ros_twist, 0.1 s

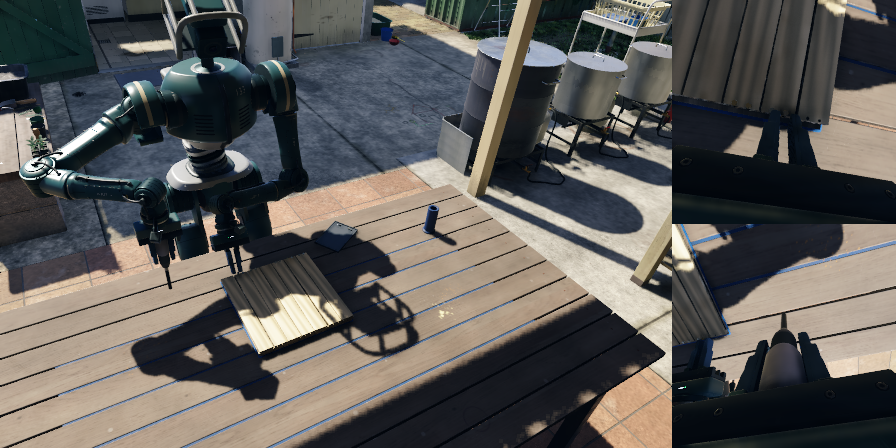R 382 -301 195, 1 0 -100, -6 -100 0, 34. L 358 -90 34, 52 -5 -85, -7 -100 2, 11. Base. Camera 1442 -494 1104, -64 46 -61, 54 84 6

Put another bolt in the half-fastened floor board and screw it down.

right_twist: {linear: {x: -0.004, y: 0.152, z: 0.001}, angular: {x: 0.00, y: 0.00, z: 0.00}}
right_gripper: {position: 0.024}
left_twist: {linear: {x: -0.026, y: 0.003, z: 0.043}, angular: {x: 0.00, y: 0.00, z: 0.00}}
left_gripper: {position: 0.011}
cmd_vel: {linear: {x: 0.000, y: 0.000}, angular: {z: 0.00}}
